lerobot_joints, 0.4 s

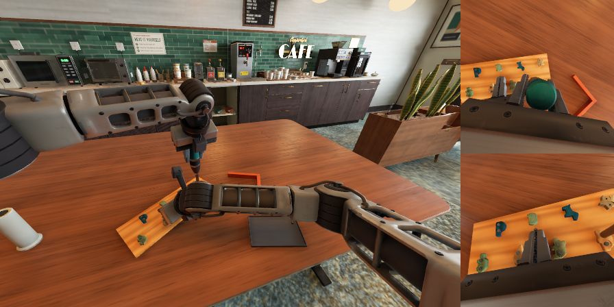R joints 65 14 -83 94 -147 56 48, 509 103 23, 56 48 -68, 65 -76 0, 2. L joints 103 7 -96 72 -101 87 -95, 566 19 171, 41 13 -90, 35 -94 2, 32. Torso joints 292. Base. Head -10 31. Camera 127 -16 430, 85 -15 -51, -18 -98 0
{"right_j1.pos": 65.0, "right_j2.pos": 13.8, "right_j3.pos": -83.4, "right_j4.pos": 93.7, "right_j5.pos": -146.6, "right_j6.pos": 56.1, "right_j7.pos": 47.5, "right_grip.pos": 2, "left_j1.pos": 103.3, "left_j2.pos": 7.5, "left_j3.pos": -95.9, "left_j4.pos": 72.1, "left_j5.pos": -101.0, "left_j6.pos": 87.1, "left_j7.pos": -95.1, "left_grip.pos": 29, "t1.pos": 292.1, "forward.pos": 0.0, "left.pos": 0.0, "turn_left.pos": 0.0, "pan.pos": -10.4, "tilt.pos": 30.5}

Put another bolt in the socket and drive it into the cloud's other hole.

{"right_j1.pos": 64.8, "right_j2.pos": 13.6, "right_j3.pos": -84.0, "right_j4.pos": 92.7, "right_j5.pos": -145.5, "right_j6.pos": 56.4, "right_j7.pos": 47.1, "right_grip.pos": 4, "left_j1.pos": 102.6, "left_j2.pos": 7.3, "left_j3.pos": -96.3, "left_j4.pos": 71.9, "left_j5.pos": -101.3, "left_j6.pos": 86.5, "left_j7.pos": -95.1, "left_grip.pos": 20, "t1.pos": 291.3, "forward.pos": 0.1, "left.pos": 0.1, "turn_left.pos": 0.0, "pan.pos": -10.4, "tilt.pos": 30.5}
